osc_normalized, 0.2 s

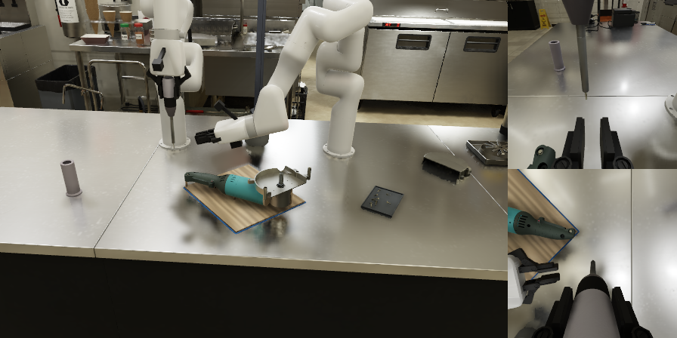R 324 -264 306, 18 -1 -98, -6 -100 0, 37. L 311 -165 149, 2 -96 -27, -100 -1 -2, 15. Camera 1468 48 674, -88 -3 -48, -5 100 3

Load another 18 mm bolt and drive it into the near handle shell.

[0.126, 0.168, -0.033, 0.002, -0.004, 0.035, 1.00, 0.051, 0.259, 0.053, 0.165, -0.069, -0.009, 0.66]
